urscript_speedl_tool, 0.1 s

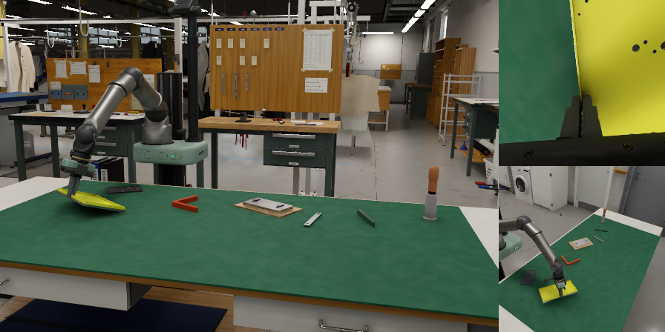R -650 460 1756, -24 95 -22, 70 33 63, 2. Base. Camera 532, 0 20 98, 100 -1 0

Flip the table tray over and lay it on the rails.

speedl(in_tool([0.005, 0.016, -0.089, 0.55, 0.00, 0.00]), a=5)
rq_move(255)
set_base([0.000, 0.000, 0.00])
